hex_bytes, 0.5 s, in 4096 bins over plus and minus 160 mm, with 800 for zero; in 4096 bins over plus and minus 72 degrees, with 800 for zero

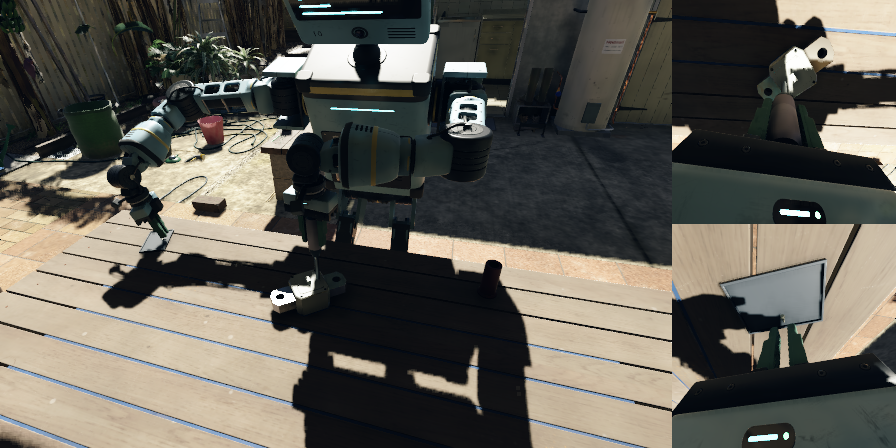R -580 656 967, 24 97 3, -13 0 99, 12. L -71 499 692, 0 100 0, -90 0 44, 33. Base. Camera 690, -2 55 83, 100 4 0

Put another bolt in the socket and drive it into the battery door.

800800800800800800E487FE801816800800800FFF800800800
